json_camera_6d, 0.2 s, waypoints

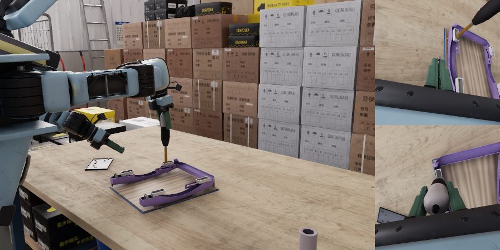R -87 0 1420, 19 92 33, 57 17 -80, 35. L -268 100 1447, 81 52 29, 42 -15 -90, 2. Base. Camera 514, -2 -98 -22
{"right": {"position": [-0.087, 0.000, 1.420], "rotation": [0.798, -0.343, 0.496, 0.572, 0.171, -0.802], "gripper": 0.035}, "left": {"position": [-0.268, 0.100, 1.447], "rotation": [0.423, -0.841, 0.338, 0.416, -0.152, -0.897], "gripper": 0.002}, "base": [0.000, 0.000, 0.000]}

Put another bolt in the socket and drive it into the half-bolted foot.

{"right": {"position": [-0.086, 0.004, 1.421], "rotation": [0.801, -0.342, 0.492, 0.568, 0.171, -0.805], "gripper": 0.000}, "left": {"position": [-0.260, 0.097, 1.439], "rotation": [0.409, -0.892, 0.192, 0.351, -0.040, -0.936], "gripper": 0.000}, "base": [0.000, 0.000, 0.000]}
